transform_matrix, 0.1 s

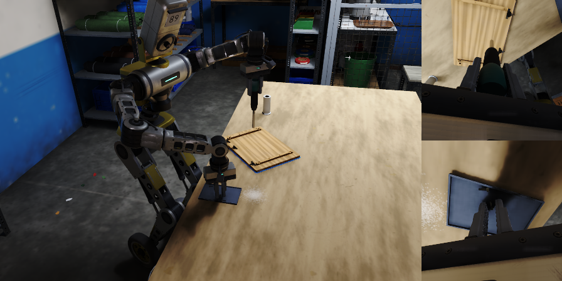R 511 -211 15, 0 0 -100, -64 -77 0, 14. L 462 110 301, 0 0 -100, -48 -88 0, 36. Base. Camera 1148 -1082 888, -53 68 -51, 80 59 -4
right matrix: 0.772 -0.636 0.003 0.511 -0.636 -0.772 0.002 -0.211 0.001 -0.003 -1.000 0.015; gripper: 0.014
left matrix: 0.876 -0.483 -0.002 0.462 -0.483 -0.876 -0.001 0.110 -0.001 0.002 -1.000 0.301; gripper: 0.036
base: 0.000 0.000 0.000

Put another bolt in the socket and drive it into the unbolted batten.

right matrix: 0.771 -0.636 0.004 0.511 -0.636 -0.771 0.002 -0.211 0.002 -0.004 -1.000 0.024; gripper: 0.022
left matrix: 0.876 -0.483 -0.002 0.462 -0.483 -0.876 -0.001 0.110 -0.001 0.002 -1.000 0.302; gripper: 0.026
